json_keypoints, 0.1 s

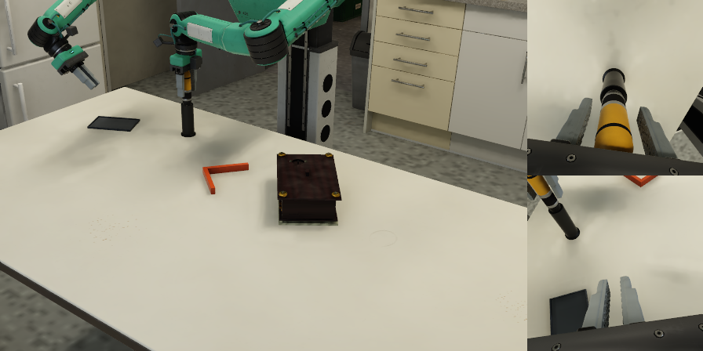R 584 -312 188, -25 67 -70, 94 35 0, 14. L 374 -123 151, 0 -3 -100, -99 -17 0, 55. Base. Camera 1821 1258 860, -71 -53 -45, -60 80 1
{"right": {"points": [613.6, -391.9, 272.1, 568.0, -317.8, 187.7, 599.6, -306.1, 187.6]}, "left": {"points": [373.8, -119.7, 270.8, 337.5, -129.7, 150.9, 411.1, -117.0, 150.8]}, "base": [0.0, 0.0, 0.000]}

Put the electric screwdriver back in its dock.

{"right": {"points": [613.6, -391.8, 272.2, 568.0, -317.9, 187.7, 599.6, -306.2, 187.6]}, "left": {"points": [373.3, -119.5, 290.4, 337.2, -129.4, 170.4, 410.8, -116.7, 170.5]}, "base": [0.0, -0.1, 0.000]}
